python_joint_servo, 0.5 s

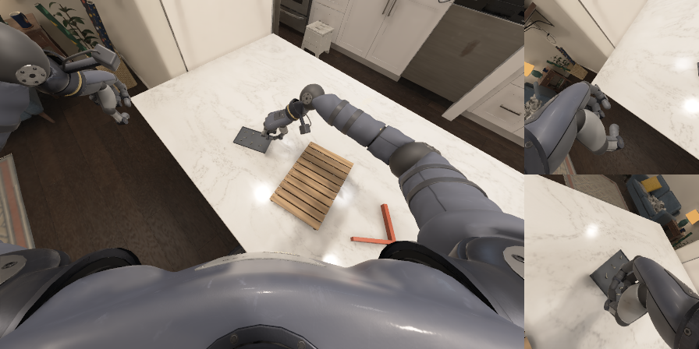R joints 56 28 -65 79 84 -63 -47, 560 -57 46, 4 0 -100, 10 100 0, 0, tips 18 41 106, 19 53 107, 7 45 63, -10 43 56, -22 42 51. L joints 45 67 -24 128 58 -98 53, 470 331 273, 0 0 -100, -98 -21 0, 18, tips 17 -24 106, 17 -70 108, 6 -44 74, -10 -40 66, -22 -39 59. Torso joints 665. Base. Camera 114 -1 596, 46 -1 -89, -2 -100 0
right.servo_j([0.979, 0.493, -1.130, 1.386, 1.471, -1.094, -0.819])
right.gripper.move(0.000)
right.move_thumb(0.018, 0.041, 0.106)
right.move_index(0.019, 0.053, 0.107)
right.move_middle(0.007, 0.045, 0.063)
right.move_ring(-0.010, 0.043, 0.056)
right.move_little(-0.022, 0.042, 0.051)
left.servo_j([0.789, 1.178, -0.422, 2.236, 1.020, -1.706, 0.931])
left.gripper.move(0.018)
left.move_thumb(0.017, -0.024, 0.106)
left.move_index(0.017, -0.070, 0.108)
left.move_middle(0.006, -0.044, 0.074)
left.move_ring(-0.010, -0.040, 0.066)
left.move_little(-0.022, -0.039, 0.059)
torso.move(0.665)
base.move(0.000, 0.000, 0.000)

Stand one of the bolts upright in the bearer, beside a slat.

right.servo_j([0.899, 0.717, -1.063, 1.496, 1.714, -1.213, -1.636])
right.gripper.move(0.001)
right.move_thumb(0.018, 0.045, 0.103)
right.move_index(0.020, 0.049, 0.105)
right.move_little(-0.021, 0.041, 0.051)
left.servo_j([0.795, 1.176, -0.422, 2.236, 1.023, -1.712, 0.930])
left.move_index(0.017, -0.069, 0.108)
left.move_ring(-0.010, -0.040, 0.065)
left.move_little(-0.021, -0.039, 0.059)
torso.move(0.663)
